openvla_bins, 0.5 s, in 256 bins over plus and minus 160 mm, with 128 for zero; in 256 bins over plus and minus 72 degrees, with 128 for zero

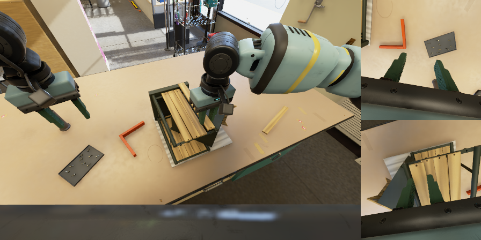R 85 -5 452, 0 62 78, -92 30 -24, 25. L -298 -4 386, 0 61 79, -87 39 -30, 56. Base. Head 0 52. Camera 571, 0 -62 -79

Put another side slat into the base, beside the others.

133 136 147 128 128 128 35 128 128 128 128 128 128 129 128 128 128 128 128
